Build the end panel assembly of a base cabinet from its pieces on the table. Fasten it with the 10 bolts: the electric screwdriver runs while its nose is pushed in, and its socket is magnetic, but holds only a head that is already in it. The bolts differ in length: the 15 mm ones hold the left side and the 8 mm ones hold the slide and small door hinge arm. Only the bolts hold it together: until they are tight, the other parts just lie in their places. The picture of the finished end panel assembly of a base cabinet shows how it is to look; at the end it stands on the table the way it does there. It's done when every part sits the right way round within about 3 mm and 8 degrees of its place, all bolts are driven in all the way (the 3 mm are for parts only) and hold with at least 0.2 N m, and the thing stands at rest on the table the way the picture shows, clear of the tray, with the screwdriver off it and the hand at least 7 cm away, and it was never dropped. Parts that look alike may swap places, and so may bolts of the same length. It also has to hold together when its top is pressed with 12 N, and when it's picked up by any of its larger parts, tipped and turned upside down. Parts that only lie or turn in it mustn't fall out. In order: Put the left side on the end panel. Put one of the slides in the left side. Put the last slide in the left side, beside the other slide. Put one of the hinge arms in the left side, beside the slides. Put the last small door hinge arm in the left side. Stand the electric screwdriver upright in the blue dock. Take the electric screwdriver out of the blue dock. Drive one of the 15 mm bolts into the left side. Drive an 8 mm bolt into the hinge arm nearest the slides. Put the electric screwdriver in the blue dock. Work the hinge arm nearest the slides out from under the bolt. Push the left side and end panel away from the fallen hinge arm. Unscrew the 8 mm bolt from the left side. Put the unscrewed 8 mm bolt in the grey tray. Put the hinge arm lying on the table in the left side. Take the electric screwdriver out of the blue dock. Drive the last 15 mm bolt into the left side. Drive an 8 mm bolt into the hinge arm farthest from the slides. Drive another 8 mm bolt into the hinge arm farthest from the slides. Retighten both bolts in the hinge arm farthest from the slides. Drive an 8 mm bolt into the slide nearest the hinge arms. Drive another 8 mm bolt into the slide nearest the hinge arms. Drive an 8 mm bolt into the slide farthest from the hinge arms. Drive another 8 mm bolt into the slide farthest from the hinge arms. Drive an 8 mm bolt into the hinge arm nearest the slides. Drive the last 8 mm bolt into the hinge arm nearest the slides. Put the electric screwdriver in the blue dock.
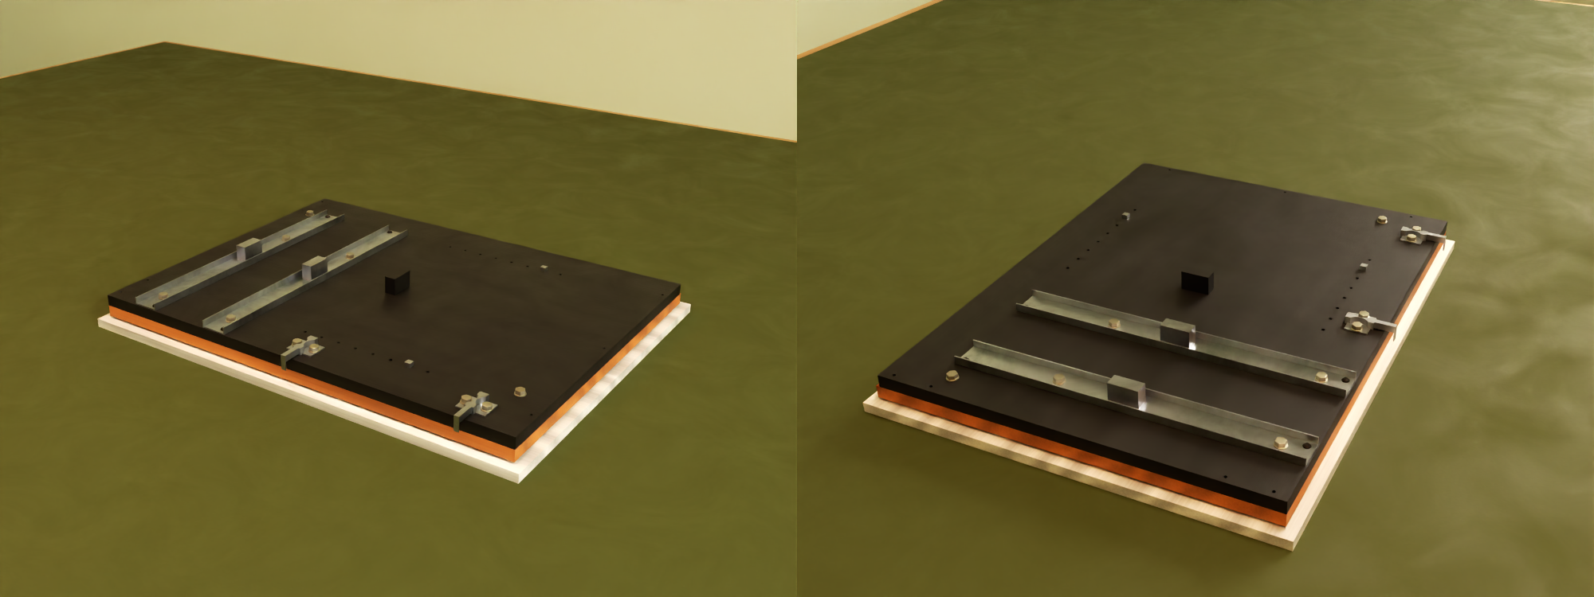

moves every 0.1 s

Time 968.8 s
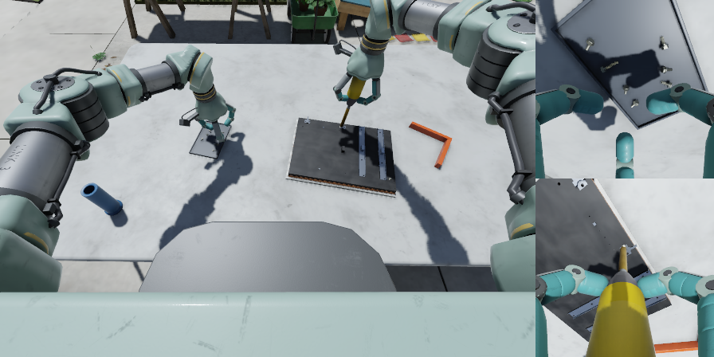C559 R559615391500600499596500527028t500475632i518510632m483511632e580543325 L458642384508600506404505528043t500530633i526485633m474485633e415565323 E500559

R499502498500544499500
R500502498500525500500
R501501498500492500500
R501500498500463500500t501521487i474482473m522487482
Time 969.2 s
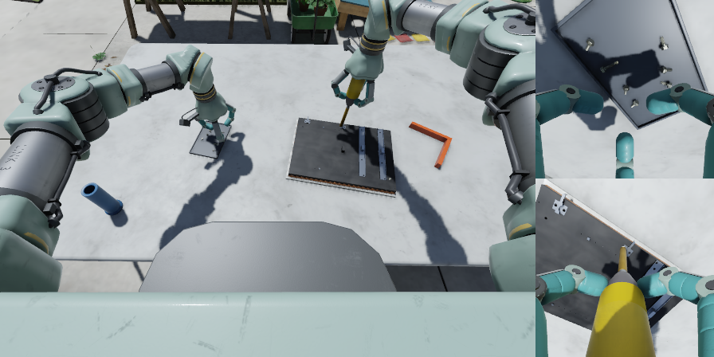C559 R559616392500600499599500487028t500475632i518510632m482510632e580543325 L458642384508600506404506529043t500530633i526485633m474485633e416565323 E500559

R501500499501442500500
R501500499501431500500t501521487
R501500499500427500500t501521486i474483474
R501500499500428500500t501521486
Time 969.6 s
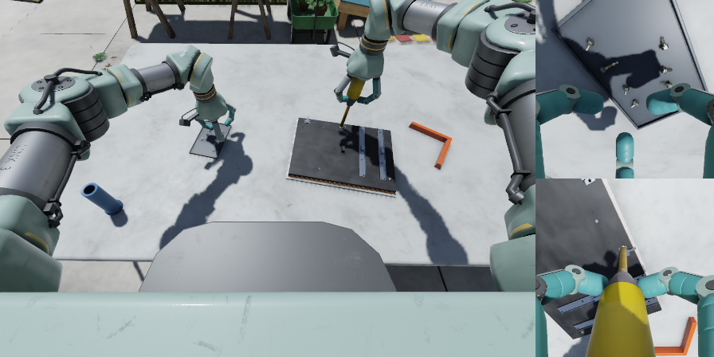C559 R559616392500600500588500548028t500475632i518510632m482510632e580543325 L458642384508600506404506528043t500530633i526485633m474485633e416565323 E500559

R500500498500442500500
R500501498500460500500t501521487
R501501497500488500500t501521487i474482474
R501501497500511500500t501521487
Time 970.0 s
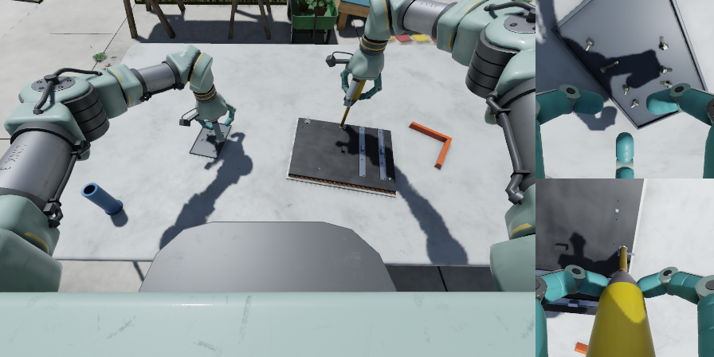C559 R559616392500600500555500584028t500475632i518510632m482510632e580543325 L458642384508600506404506529043t500530633i526485633m474485633e416565323 E500559

R501501497500527500500
R500501497500535500500
R500501497500538499500
R501501497500539499500t501521487
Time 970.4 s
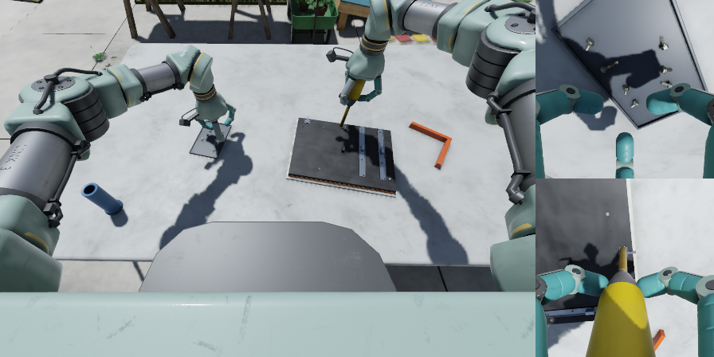C559 R559616392500600500577500563028t500475632i518510632m483510632e580543325 L458642384508600506404506528043t500530633i526485633m474485633e416565323 E500559

R501501497500540500500t501521487
R501499497500539500500i474483475
R501500497500534500500i474483474
R500500497500528500500
